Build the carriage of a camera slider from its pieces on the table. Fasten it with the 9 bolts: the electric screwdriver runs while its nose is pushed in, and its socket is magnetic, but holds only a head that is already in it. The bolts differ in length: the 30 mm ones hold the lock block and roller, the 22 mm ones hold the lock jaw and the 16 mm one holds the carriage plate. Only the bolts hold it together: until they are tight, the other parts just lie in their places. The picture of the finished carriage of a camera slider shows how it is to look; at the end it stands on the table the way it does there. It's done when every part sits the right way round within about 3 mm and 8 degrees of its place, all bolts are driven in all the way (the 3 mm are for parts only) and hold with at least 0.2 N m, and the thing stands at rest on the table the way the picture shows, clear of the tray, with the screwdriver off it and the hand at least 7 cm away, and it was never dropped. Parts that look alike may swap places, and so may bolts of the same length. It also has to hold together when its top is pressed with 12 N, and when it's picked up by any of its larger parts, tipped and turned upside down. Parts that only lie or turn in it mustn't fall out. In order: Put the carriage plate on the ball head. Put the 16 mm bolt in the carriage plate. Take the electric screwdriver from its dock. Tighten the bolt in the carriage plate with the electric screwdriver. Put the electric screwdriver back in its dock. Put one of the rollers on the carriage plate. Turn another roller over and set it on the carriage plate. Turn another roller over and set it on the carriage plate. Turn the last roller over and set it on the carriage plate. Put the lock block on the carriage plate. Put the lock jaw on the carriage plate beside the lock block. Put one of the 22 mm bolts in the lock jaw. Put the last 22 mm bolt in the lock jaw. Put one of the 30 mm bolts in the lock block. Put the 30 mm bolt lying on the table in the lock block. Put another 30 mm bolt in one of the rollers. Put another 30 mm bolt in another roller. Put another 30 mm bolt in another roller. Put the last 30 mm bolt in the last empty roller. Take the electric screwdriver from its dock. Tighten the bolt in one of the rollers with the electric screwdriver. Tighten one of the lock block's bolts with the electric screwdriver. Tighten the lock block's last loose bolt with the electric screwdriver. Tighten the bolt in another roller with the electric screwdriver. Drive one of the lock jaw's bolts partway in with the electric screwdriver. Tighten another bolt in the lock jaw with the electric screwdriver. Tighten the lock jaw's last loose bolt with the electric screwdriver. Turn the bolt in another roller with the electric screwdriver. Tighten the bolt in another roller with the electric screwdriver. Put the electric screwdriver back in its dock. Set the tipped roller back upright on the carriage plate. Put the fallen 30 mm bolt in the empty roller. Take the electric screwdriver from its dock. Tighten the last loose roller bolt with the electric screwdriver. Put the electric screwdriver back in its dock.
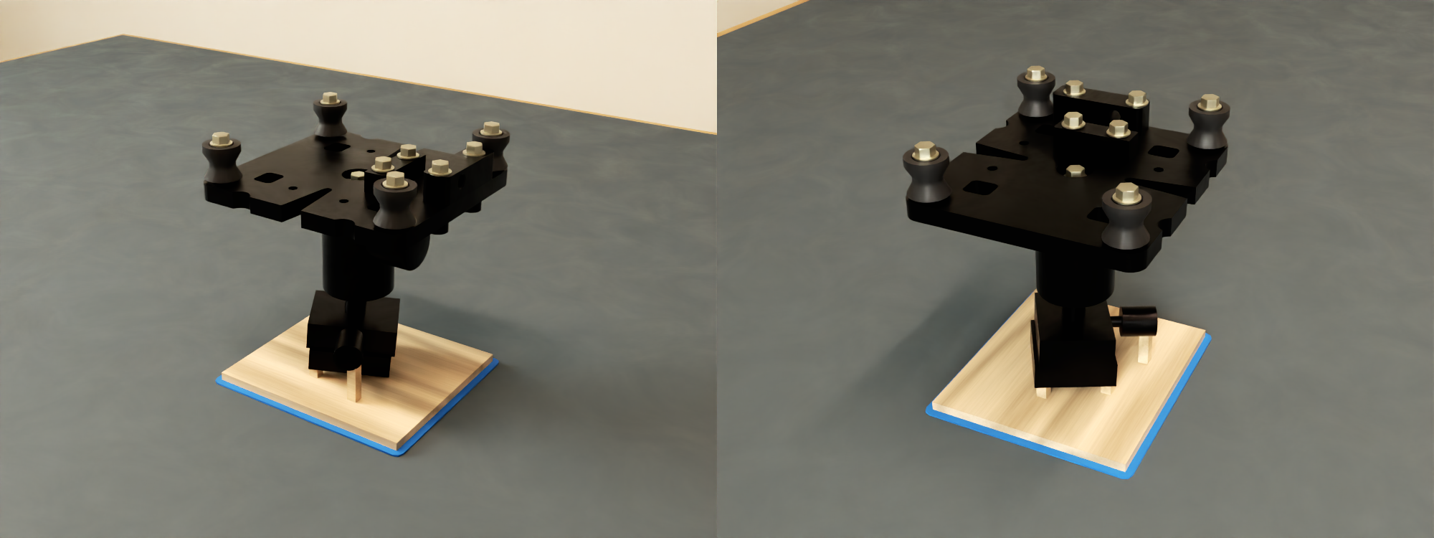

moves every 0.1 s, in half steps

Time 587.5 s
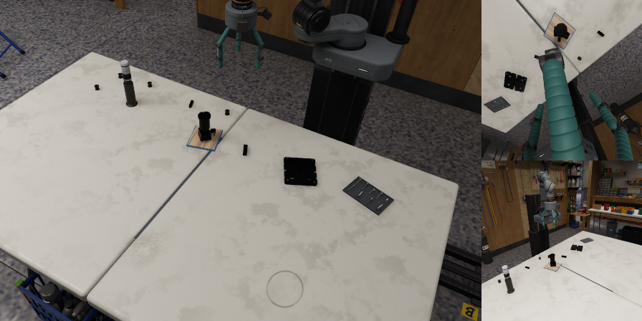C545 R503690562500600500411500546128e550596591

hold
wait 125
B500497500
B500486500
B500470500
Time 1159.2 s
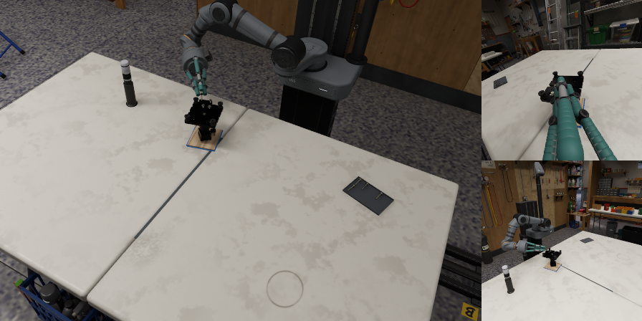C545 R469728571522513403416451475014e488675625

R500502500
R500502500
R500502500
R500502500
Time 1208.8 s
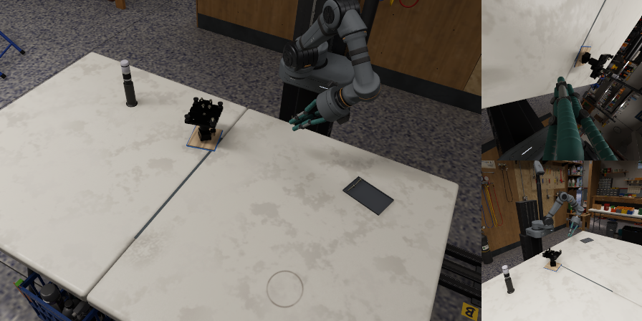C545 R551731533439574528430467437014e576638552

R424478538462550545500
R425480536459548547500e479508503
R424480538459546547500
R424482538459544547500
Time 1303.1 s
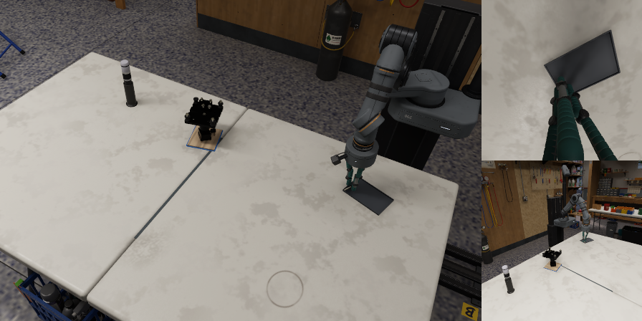C545 R606767496509599505587495450015e615646523

hold
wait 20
R500490500
R500472500
R498452499
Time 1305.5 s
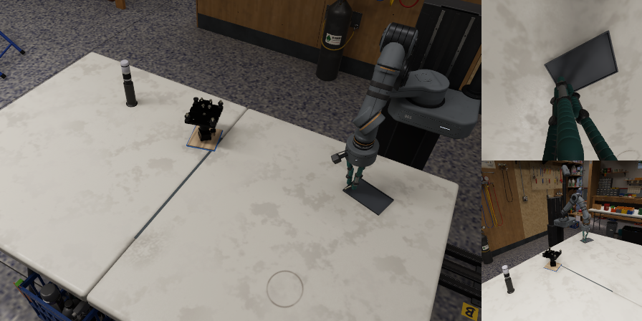C545 R606764496509599505587495450015e615644524

R497440498
R499428497
R503418499
R504412500
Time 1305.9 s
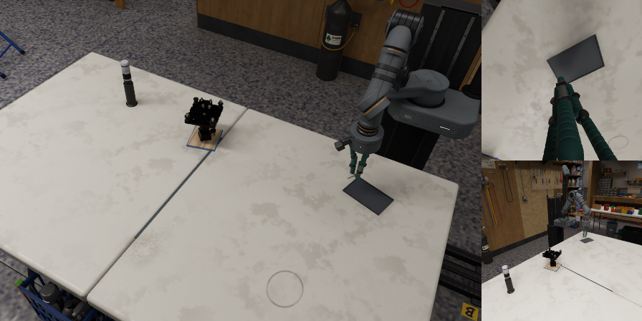C545 R605749495508600505587495450015e620637532

R501412498
R501420498
R502428501
R502442501
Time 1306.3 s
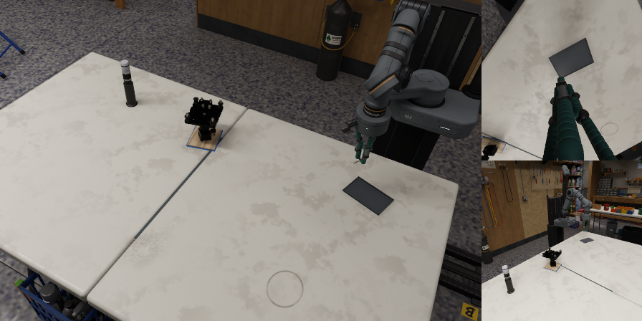C545 R606731496508600505587495450015e624632539

R500458500
R498476499
hold
hold
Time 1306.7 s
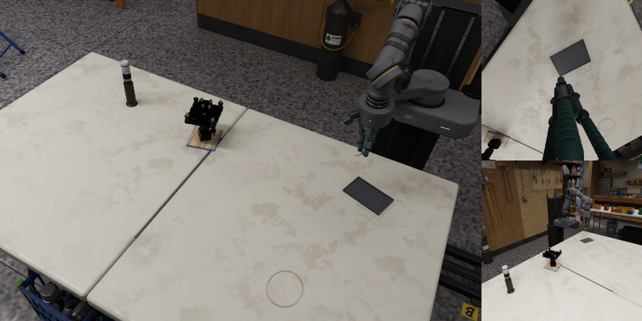C545 R606725495509599505587495450015e625631540

hold
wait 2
B500498500
B500493500
R500500500 B500486500
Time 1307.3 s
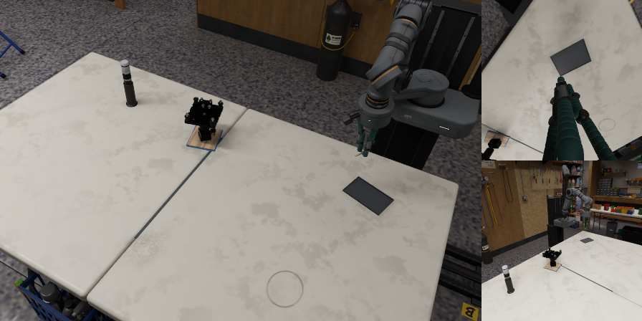C545 R605725496508599505587495450015e624631540

B499479500
B499473500
B500467500
B499461501
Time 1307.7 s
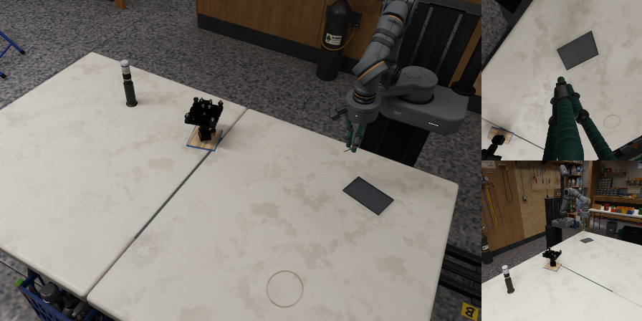C545 R595725501508600505587495450015e615631545

B498456501
B499451500
B499447500
B498443500
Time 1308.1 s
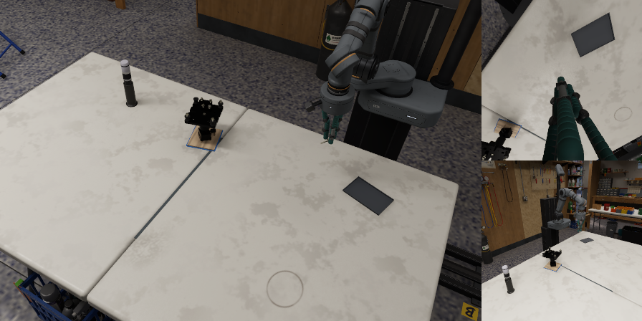C545 R577725510509599505587495450015e596631555

B498439501
B498435501
B498432500
B498430500
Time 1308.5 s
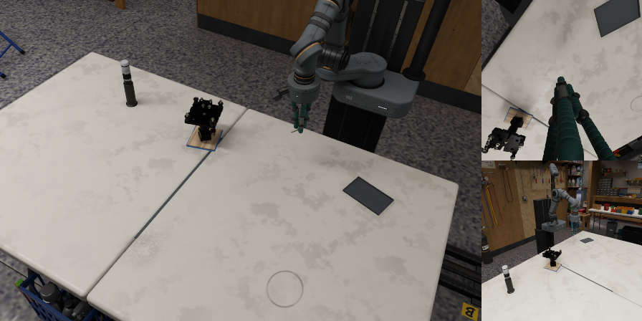C545 R552725524509599505587495451015e572631568

B498428501
B498427501
B498426500
B498426500
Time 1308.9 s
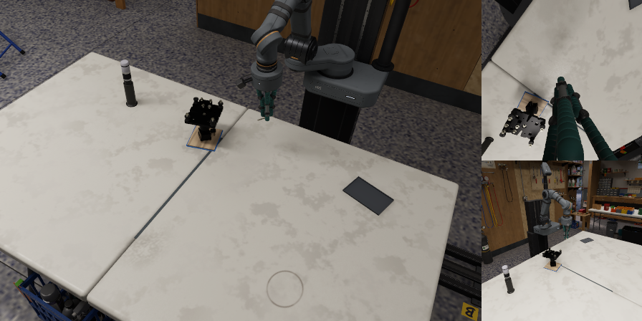C545 R525725538509599505587495451015e544631583

B498426501
B497428501
B497429500
B498431500
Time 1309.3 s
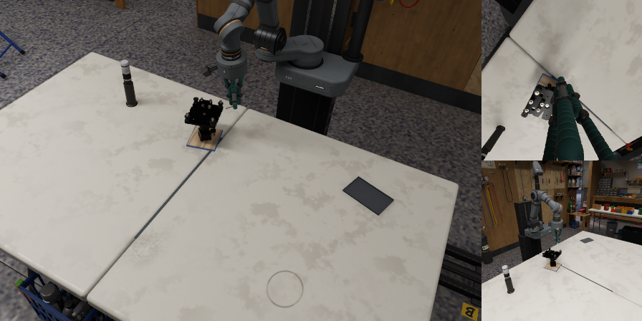C545 R497725553509599505587495451015e516631597

B498434501
B498437501
B498440500
B498444500
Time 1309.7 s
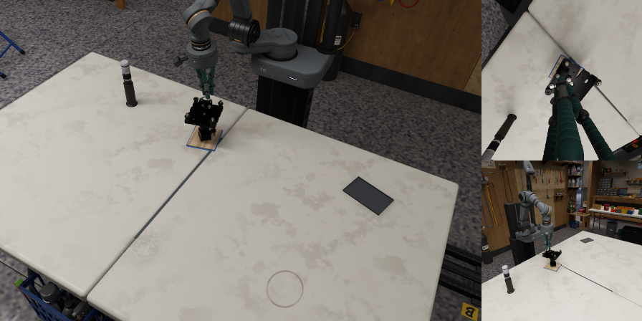C545 R473725566509599505587495451015e492631610

B498449500
B499454501
B499459501
B498465500
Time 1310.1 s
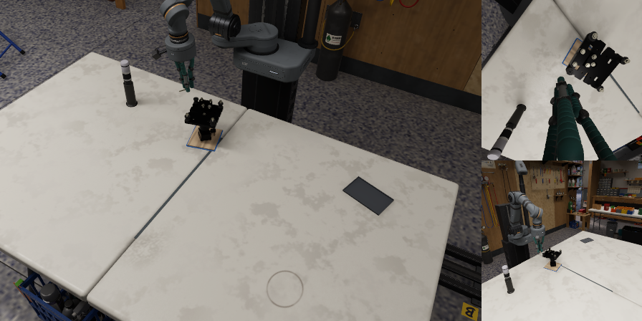C545 R455725575509599505587495451015e474631619

B499471500
B500476500
B499482500
B499489500
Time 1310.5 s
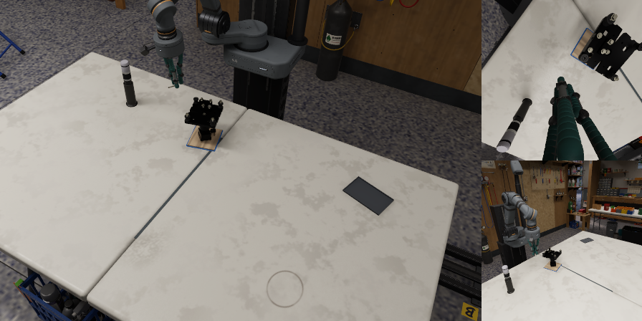C545 R445726580509599505587495451015e465631625

hold
hold
hold
hold
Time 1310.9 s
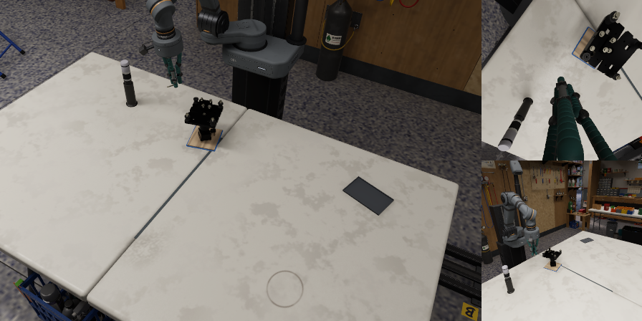C545 R445725580509599505587495451015e464631625

hold
hold
hold
hold
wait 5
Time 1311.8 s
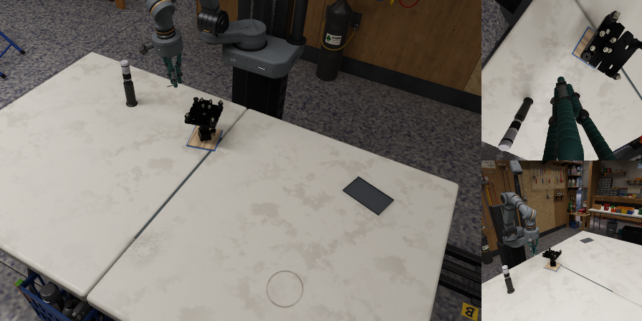C545 R445725580509599505587495451015e464631625

R503500499496506495500
R507500497493512489500
R508498495488520481500
R511500493483526475500
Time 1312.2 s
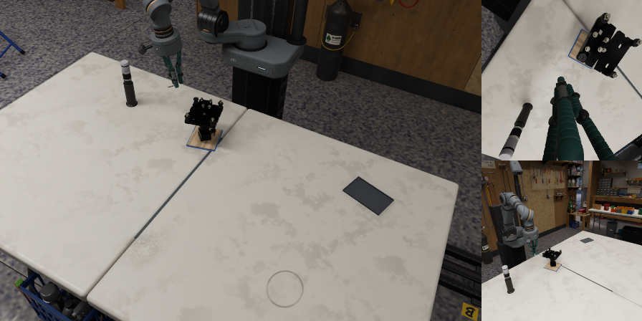C545 R446725580516599500582486444015e462631627

R516500493478532467500
R519498493477536462500
R520498491477538457500
R518498490479538454500
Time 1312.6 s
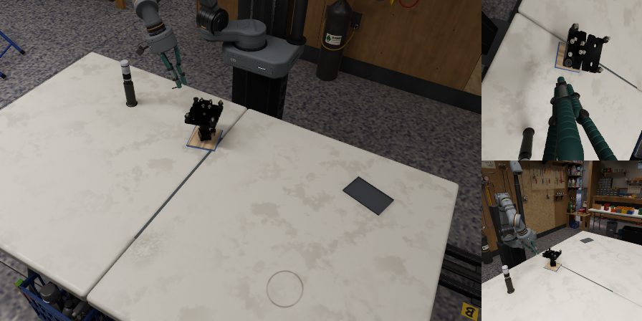C545 R450725578539589478558457431015e456632633

R518498490482536453500
R518496490483534452500
R518494490485532448500
R515494491486530447500
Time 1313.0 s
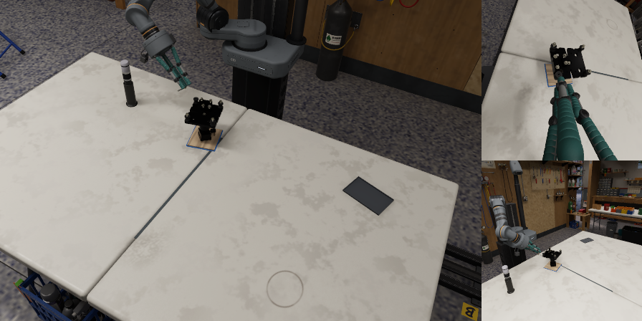C545 R454725576559567456520434427015e445637636

R515496491489526446500
R516496493489524446500
R516494493490520444500
R515494495491518443500
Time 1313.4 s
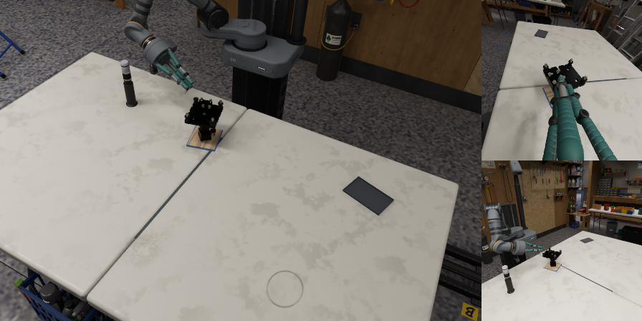C545 R457723574571536439479429433015e431647635

R513496494492514441500e439580488
R513496494493510444500
R513494494493508448500
R510496492494506456500
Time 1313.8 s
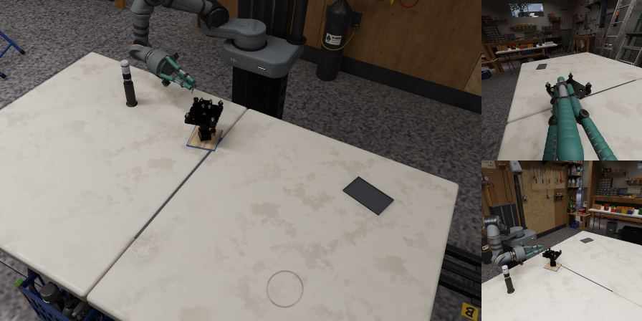C545 R460722573573501432445442440015e420665631

R508502495495504466500
R506508499497502475500
R504518500
R503524502499500497500
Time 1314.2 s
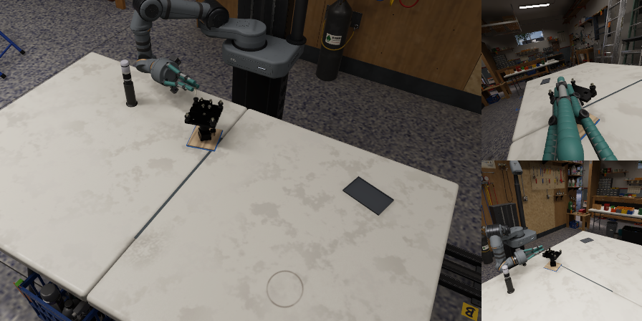C545 R462724572571486431434452443015e416676628

R502518501
hold
R500500500502500501500
hold
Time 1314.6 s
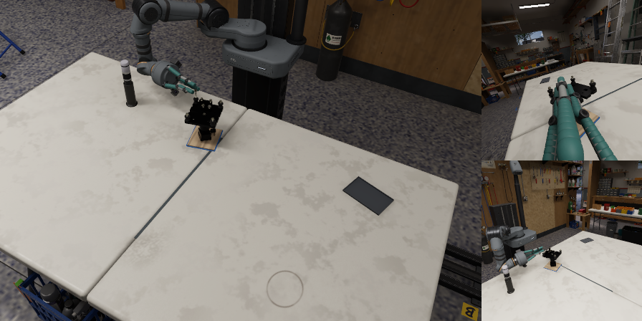C545 R462726572571486431434452443015e415678627

hold
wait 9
R500502500
R501504498501500498500
R501506498
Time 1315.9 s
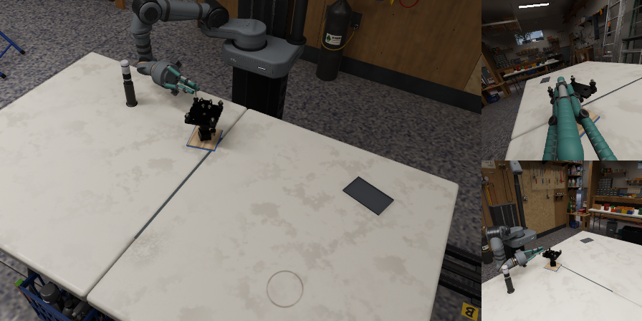C545 R462726572571486431434452442015e415679627

hold
R498502499502500501500
hold
R500502500
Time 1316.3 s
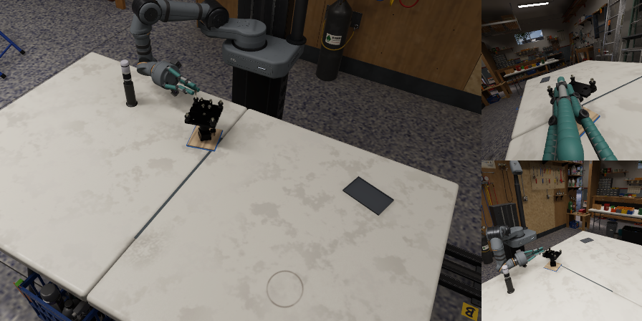C545 R462727572571487431434453442015e415679627

hold
hold
R500502500
hold
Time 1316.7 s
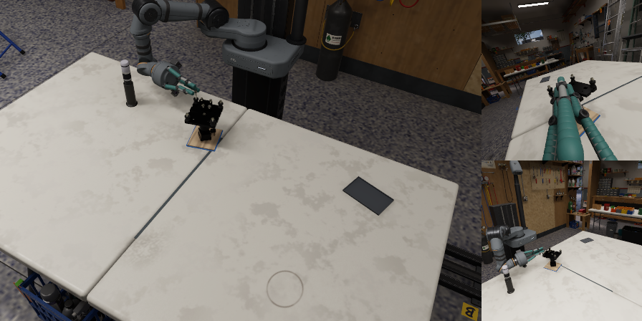C545 R462728572571487430434453442015e415679627

hold
hold
R500502500
hold
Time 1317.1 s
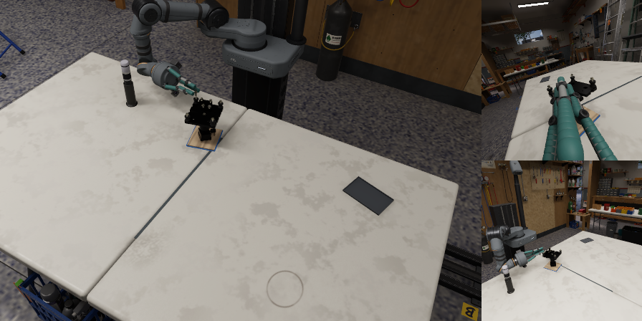C545 R462728572571487430434453442015e415679627

R500502500
hold
hold
R499502502
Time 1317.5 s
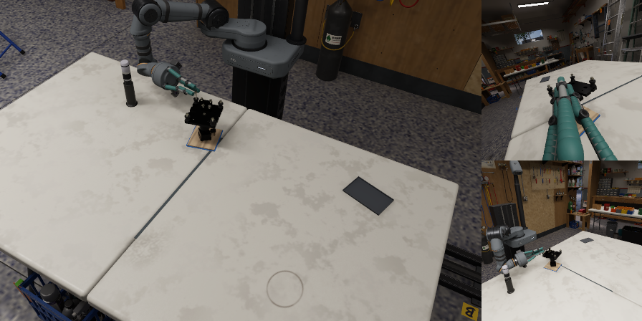C545 R462728572571487430434453442015e415679627

hold
hold
R498500499
R499502497
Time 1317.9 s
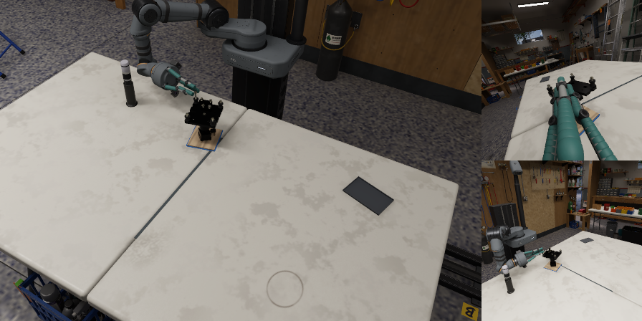C545 R461728572571487430434453442015e415680627

R501502498
hold
hold
hold
R500502500
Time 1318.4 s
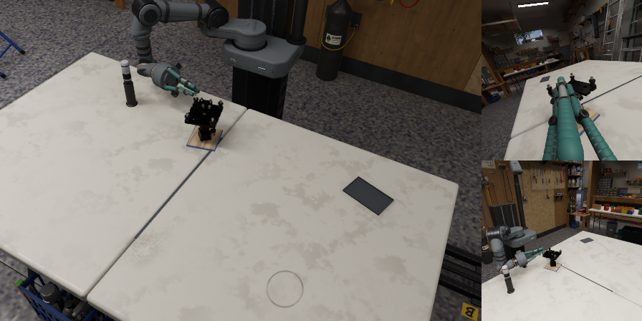C545 R462729572571487430434453442015e415680627

hold
hold
Re468498480
hold
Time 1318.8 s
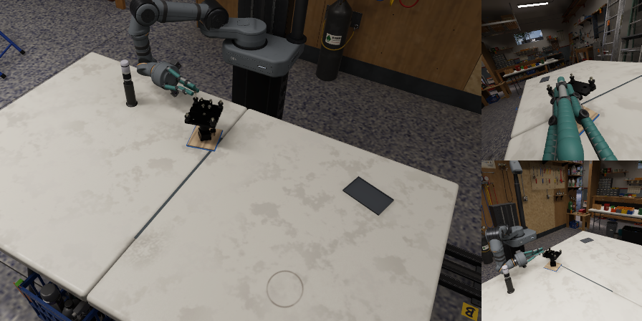C545 R461728572570487430433453442015e413680626

R504506498
hold
hold
hold
